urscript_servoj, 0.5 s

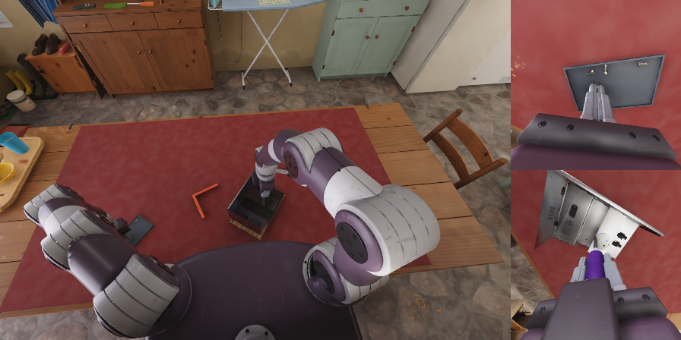R joints -16 8 85 56 0 32 -74, 396 -95 966, 0 0 -100, 100 0 0, 31. L joints 48 87 8 67 -3 22 166, 334 502 776, -6 -4 -100, 53 -85 0, 2. Torso joints 863. Base. Camera 10 -7 1725, 53 -7 -84, -13 -99 0
servoj([-0.2737, 0.1323, 1.4821, 0.9760, -0.0060, 0.5589, -1.2937]) # right
rq_move(172) # right
servoj([0.8422, 1.5201, 0.1357, 1.1685, -0.0498, 0.3840, 2.9027]) # left
rq_move(250) # left
set_torso([0.863])
set_base([0.000, 0.000, 0.0000])

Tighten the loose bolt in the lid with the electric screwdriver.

servoj([-0.2721, 0.1398, 1.4864, 0.9722, -0.0005, 0.5471, -1.2989]) # right
rq_move(199) # right
servoj([0.8417, 1.5239, 0.1344, 1.1646, -0.0505, 0.3876, 2.9038]) # left
rq_move(255) # left
set_base([0.000, 0.000, 0.0001])
